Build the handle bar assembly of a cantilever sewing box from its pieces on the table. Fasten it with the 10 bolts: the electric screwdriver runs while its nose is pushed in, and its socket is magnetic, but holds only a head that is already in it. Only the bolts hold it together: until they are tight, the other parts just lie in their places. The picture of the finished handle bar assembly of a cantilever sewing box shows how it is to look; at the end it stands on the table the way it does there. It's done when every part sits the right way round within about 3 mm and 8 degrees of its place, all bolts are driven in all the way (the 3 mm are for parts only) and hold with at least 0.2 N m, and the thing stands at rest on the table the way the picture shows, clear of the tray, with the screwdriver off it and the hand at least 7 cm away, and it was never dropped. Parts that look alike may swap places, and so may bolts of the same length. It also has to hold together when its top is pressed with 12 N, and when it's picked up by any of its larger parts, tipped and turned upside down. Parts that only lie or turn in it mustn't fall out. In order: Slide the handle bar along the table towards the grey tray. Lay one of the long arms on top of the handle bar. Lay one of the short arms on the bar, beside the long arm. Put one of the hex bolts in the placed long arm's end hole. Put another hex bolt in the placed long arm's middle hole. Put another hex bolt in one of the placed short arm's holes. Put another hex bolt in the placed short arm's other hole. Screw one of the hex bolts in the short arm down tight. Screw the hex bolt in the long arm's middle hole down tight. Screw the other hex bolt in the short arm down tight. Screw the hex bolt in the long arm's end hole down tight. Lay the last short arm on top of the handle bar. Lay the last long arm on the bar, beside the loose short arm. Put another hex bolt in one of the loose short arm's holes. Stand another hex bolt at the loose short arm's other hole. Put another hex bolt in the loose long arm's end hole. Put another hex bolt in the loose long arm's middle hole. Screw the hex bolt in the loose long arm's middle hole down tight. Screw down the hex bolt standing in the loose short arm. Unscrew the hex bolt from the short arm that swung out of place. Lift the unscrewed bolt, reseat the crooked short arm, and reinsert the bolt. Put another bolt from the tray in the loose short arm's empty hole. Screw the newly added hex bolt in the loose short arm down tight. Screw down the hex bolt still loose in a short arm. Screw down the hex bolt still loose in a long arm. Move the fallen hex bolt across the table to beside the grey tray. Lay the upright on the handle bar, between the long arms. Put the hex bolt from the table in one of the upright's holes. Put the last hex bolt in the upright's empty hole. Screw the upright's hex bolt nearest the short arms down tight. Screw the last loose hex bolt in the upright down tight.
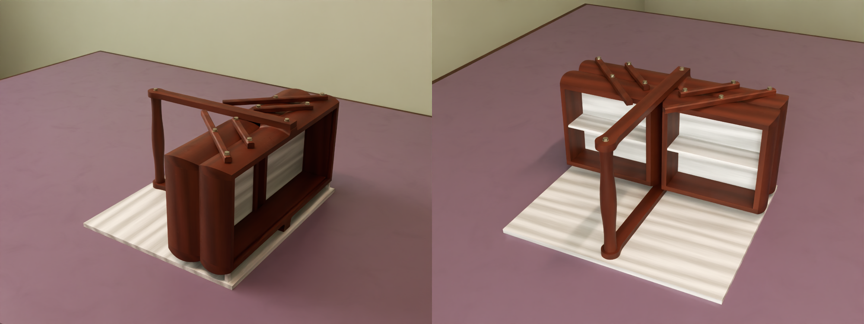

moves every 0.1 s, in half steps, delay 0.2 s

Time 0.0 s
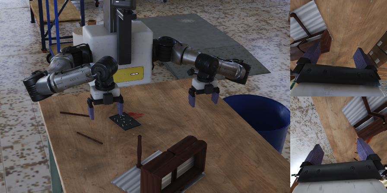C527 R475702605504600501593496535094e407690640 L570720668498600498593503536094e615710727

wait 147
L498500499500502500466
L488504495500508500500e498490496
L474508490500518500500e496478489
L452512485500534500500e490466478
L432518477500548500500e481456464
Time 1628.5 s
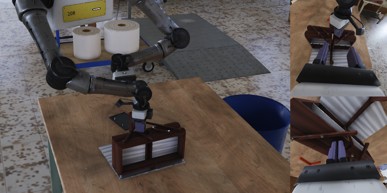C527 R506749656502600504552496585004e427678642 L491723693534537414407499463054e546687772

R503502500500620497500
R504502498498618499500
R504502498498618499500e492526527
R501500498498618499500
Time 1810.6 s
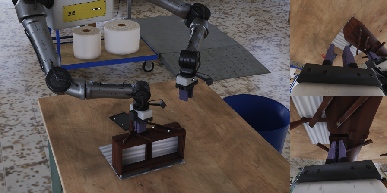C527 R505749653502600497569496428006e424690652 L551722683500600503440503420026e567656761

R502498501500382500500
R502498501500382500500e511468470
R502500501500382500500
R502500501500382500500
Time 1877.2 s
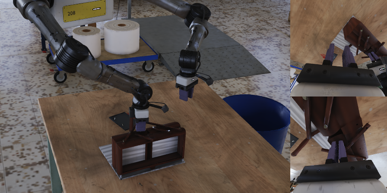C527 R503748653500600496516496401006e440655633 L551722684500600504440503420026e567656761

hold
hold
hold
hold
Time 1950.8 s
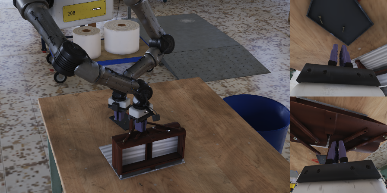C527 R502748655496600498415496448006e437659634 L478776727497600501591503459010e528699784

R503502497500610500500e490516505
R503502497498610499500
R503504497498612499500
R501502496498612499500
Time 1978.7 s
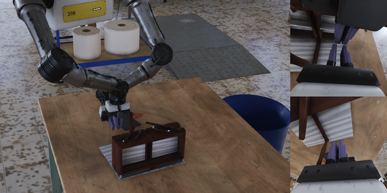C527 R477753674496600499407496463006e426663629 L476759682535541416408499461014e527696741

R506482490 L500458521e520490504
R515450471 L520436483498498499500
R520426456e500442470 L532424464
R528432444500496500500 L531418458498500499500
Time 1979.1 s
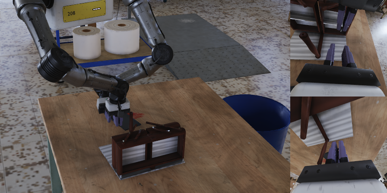C527 R479748671497600499407497463006e426659627 L474751690536541416408500461036e531694743

R534450440502492501500 L530418460e544456477
R537476431502486501500 L527424463496502499500
R542494422500480500500 L526432464
R543506424500480500500 L521444470496502499500
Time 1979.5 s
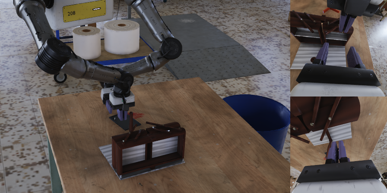C527 R485737660496600499409496459006e426649622 L480735682536540416408500461054e540685739

R542508431498480499500 L516456476
R533510441498482499500 L512470484
R524508455500486500500 L508482491
R516504469500492500500
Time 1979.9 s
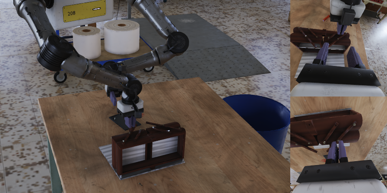C527 R494739642496600499417496444006e429649623 L485724676535538414407499462054e545680737

R510502482498496499500 L500498500
hold
L500500500500502500500
hold
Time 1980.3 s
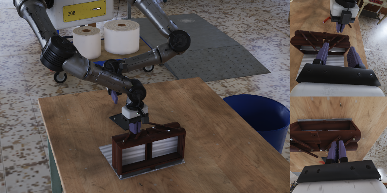C527 R497739638497600498419496441006e430650624 L485722675535538414407499462054e545679737

hold
hold
hold
hold
hold
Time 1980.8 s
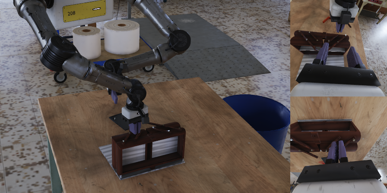C527 R497739638497600498419496441006e430650624 L485723675534538414407499463054e545679737

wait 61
R501502498
R504510495
R507516495
R507518495
R505518494
R504516495
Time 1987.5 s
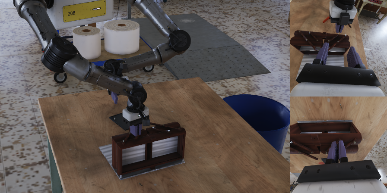C527 R498742637497600498419496441006e431652626 L485723676534538414407499463054e545679737

R501510498
hold
R500502500
Re506494500
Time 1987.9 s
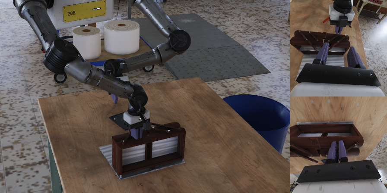C527 R498745636497600498419496441006e431653627 L485723675534538414407499463054e545679737

Le498498493
L500500500
hold
hold
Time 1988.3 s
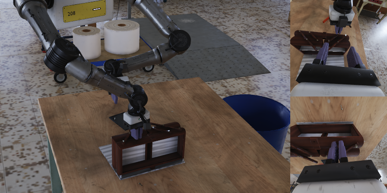C527 R498745636497600498419496441006e432653627 L485723675534538414407499463054e545679736

R499500502
R499502502
R500504500
R500506500
hold
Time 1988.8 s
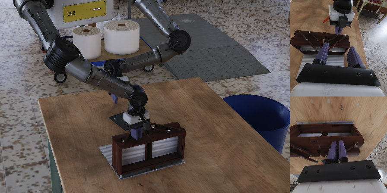C527 R498745636497600498419496441006e432653627 L485723676534538414407499463054e545679736

R500504500
R500504500
hold
hold
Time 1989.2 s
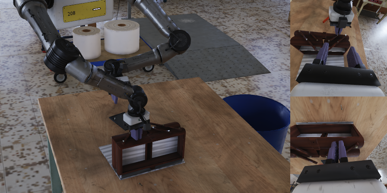C527 R498746636497600498419496441006e432654627 L485723675534538414407499463054e545679736

hold
hold
R500502500
hold
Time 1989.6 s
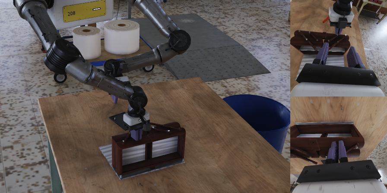C527 R498746636497600498419496441006e432654627 L485723676534538414407499463054e545679736

R499502502
hold
hold
hold
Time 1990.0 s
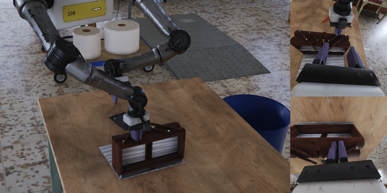C527 R498746637497600498419496441006e432654627 L485723675534538414407499463054e545679736

hold
hold
R500502500
R498502499
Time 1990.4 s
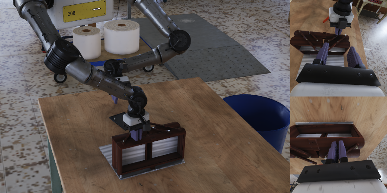C527 R498746637497600498419496441006e432654627 L485723676534538414407499463054e545679736

R497502500
R498504499
R500506500
R500504500
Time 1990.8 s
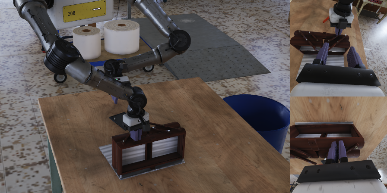C527 R498747636497600498419496441006e432654628 L485723675534538414407499463054e545679736

R500504500
R500504500
R500506500
hold
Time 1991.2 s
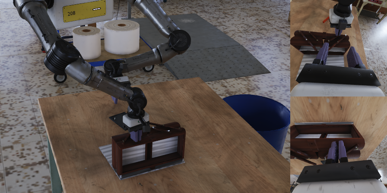C527 R498748636497600498419496441006e432655628 L485723675534538414407499463054e545679736

hold
hold
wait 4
R500506500500492500500
R502506501500472500500
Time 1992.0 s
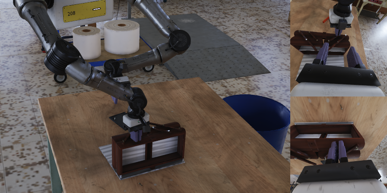C527 R498748636497600498419496441006e432655628 L485723675534538414407499463054e545679736

R503506503500456500500
R503504503498448499500
R502504504498446499500
R500504503500446500500
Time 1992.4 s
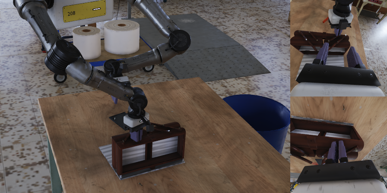C527 R498748636497600498435496424006e433655628 L485723675534538414407499463054e545679736

R500504503500446500500e507494501
R500504500500446500500
R502504501500446500500
R502504501500446500500
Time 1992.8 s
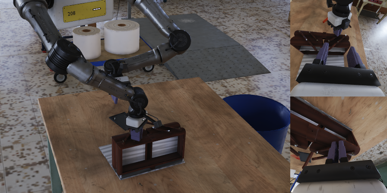C527 R499748636498600496470496405006e434653628 L485723676534538414407499463054e546679736

R502504501498452499500
R502504501498474499500
R501504498498506499500
R500504494501556498500e499502502
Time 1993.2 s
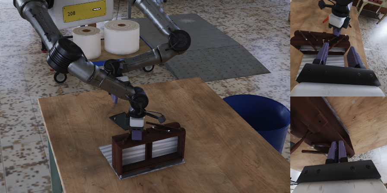C527 R500748637499600496505496400006e434653629 L485723676534538414407499463054e546679736

R499506492501596498500
R497506492498612499500
R497506492497614500500e491510498
R494506492500616500500
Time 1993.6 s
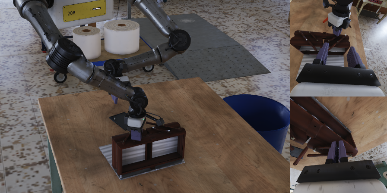C527 R499748636498600498458497409006e433654628 L485723675534538414407499463054e545678736

R492506493500616500500
R493506496497616500500e490508499
R493506496497616500500
R493506499500616500500
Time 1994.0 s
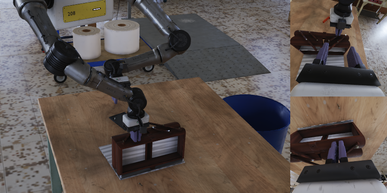C527 R497748637496600501402496483006e431656628 L485723675534538414407499463054e545679736

R492506501500616500500e487512499
R493506502499616502500
R493506505499616502500
R495506506498616499500e489516501
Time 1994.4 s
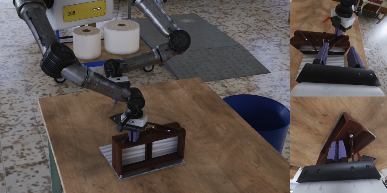C527 R497748638497600504423495563006e428658627 L485723676534538414407499463054e545678736

R496506507500616500500
R496506507500616500500
R499506507500616500500e491520508
R501506508500616500500
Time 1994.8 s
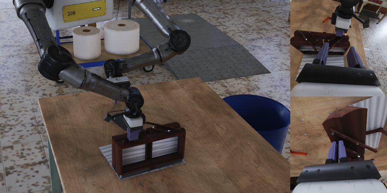C527 R497748640501600504498496600006e425662628 L485723676534538414407499463054e545679736

R503506508500618500500
R505506507500616500500e494522510
R505506504501616498500
R506506502501616498500
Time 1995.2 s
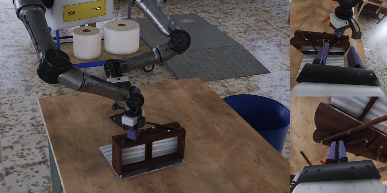C527 R499748640503600502567496574006e424666629 L485723675534538414407499463054e545679736

R507506501500616500500e498522514
R507504498500616500500
R507504495500616500500
R505506494498616499500e497522516
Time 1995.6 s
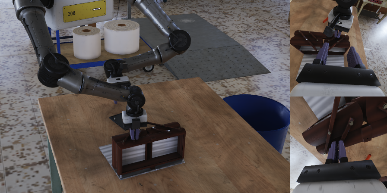C527 R500748639504600499600496498006e423670632 L485723676534538414407499463054e545679736

R505506491498616499500
R504506490500616500500
R502506491500602500500e498520514
R501506493497560500500
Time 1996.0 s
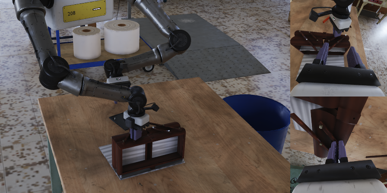C527 R500748638502600497563496423006e422675636 L485723676534538414407499463054e545679736

hold
hold
hold
hold
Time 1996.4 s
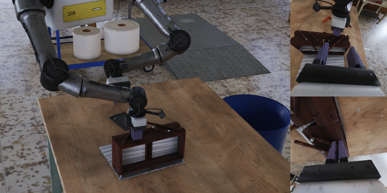C527 R500748637501600496531496405006e422676637 L485723676534538414407499463054e545679736

hold
R498504499
R498502499
R498500499
R500498500
R500496500
hold
R500494500
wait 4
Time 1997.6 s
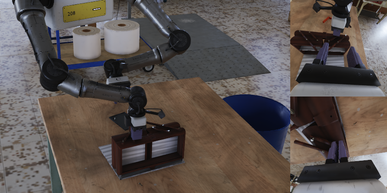C527 R500748637501600496531496405006e422676636 L485723676534538414407499463054e545679736

hold
hold
hold
hold
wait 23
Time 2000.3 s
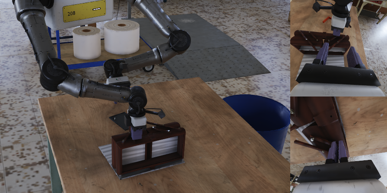C527 R500747637501600496531496405006e422676636 L485723676534538414407499463054e545679736

hold
hold
hold
hold
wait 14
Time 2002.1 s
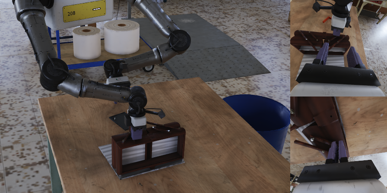C527 R500747637501600496531496405006e422676636 L485723676534538414407499463054e545679736

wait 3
R500500500
R500502500500500500515
R502500501500500500508
hold
hold
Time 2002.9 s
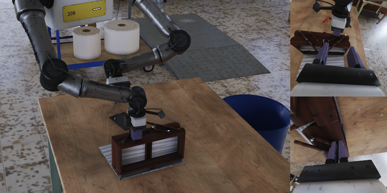C527 R500748637501600496531496405006e422676637 L485723675534538414407499463054e545679736

hold
hold
R497500500
R494500498
R491500495
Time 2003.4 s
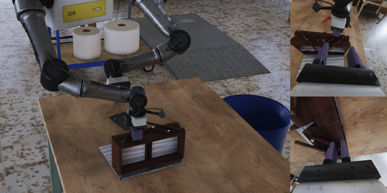C527 R500748637501600496531496405014e422676637 L485723676534538414407499463054e545679736

R491500495
R494500498500486500500
R497502497500444500500
R498500499500404500500e508478485
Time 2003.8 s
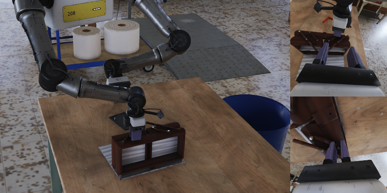C527 R498748636501600496532496405014e421676636 L485723675534538414407499463054e545679736

R498500499500388500500
R500500500502386501500
R500502500502386501500e511478488
R502500501500386500500
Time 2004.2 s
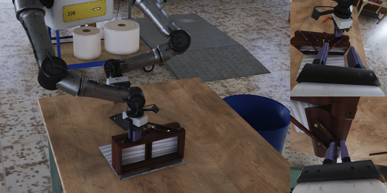C527 R500748637503600497591496458014e422672633 L485723675534538414407499463054e545679736

R500500500500386500500
R500500500500386500500e509476489
R500500500500386500500
R501498498500386500500
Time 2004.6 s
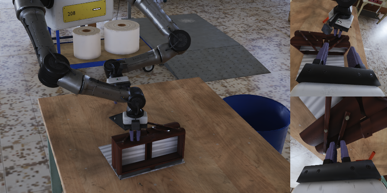C527 R500748638504600500595496531014e424667631 L485723676534538414407499463054e545679736

R500498500502386501500e509480492
R500498500502386501500
R500500500500386500500
R499500502500386500500e510482495
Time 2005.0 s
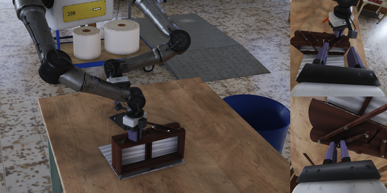C527 R500748640502600504528496596014e426663629 L485723676534538414407499463054e545679736

R499500502500386500500
R501498498500386500500
R500500500500386500500e511484496
R502500501500386500500
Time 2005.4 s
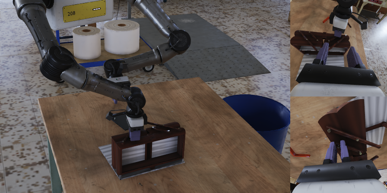C527 R499748640499600504455496589014e428660628 L485723675534538414407499463054e545679736

R502500501500386500500
R500500500500386500500e508486499
R498500499500386500500
R500500497500386500500
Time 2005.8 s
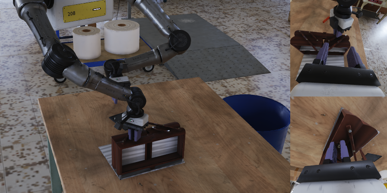C527 R497748640496600502401496514014e430657628 L485723676534538414407499463054e545679736

R500500500500386500500e510488498
R499500502500386500500
R500498500500386500500
R500498500500386500500e508488499
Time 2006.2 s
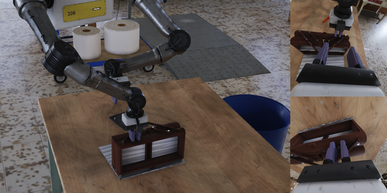C527 R497748638496600498418496443014e432654627 L485723676534538414407499463054e545679736

R500500500500386500500
R500500500500400500500
R498500499500444500500
R500500500500482500486
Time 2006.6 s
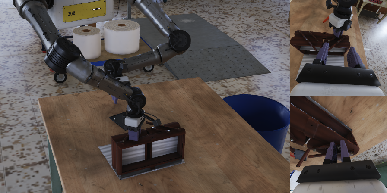C527 R497748637499600496496496400014e433653627 L485723676534538414407499463054e545679736

hold
R500500500
hold
hold
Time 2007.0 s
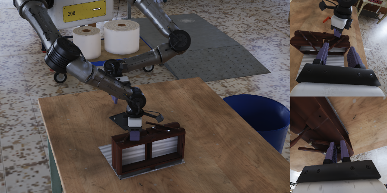C527 R498748637500600496505496400012e433653627 L485723676534538414407499463054e545679736

hold
hold
hold
hold
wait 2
